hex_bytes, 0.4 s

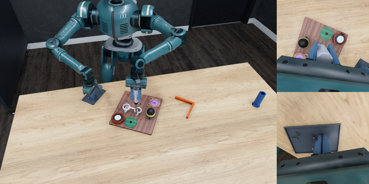R -312 1029 961, 0 100 0, -31 0 -95, 2. L -21 869 801, -5 94 -34, -99 0 16, 28. Base. Camera 1044, 0 72 70, 100 1 0

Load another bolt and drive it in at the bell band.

800800800800800800FFF8147E57ED800800800FF2800800800
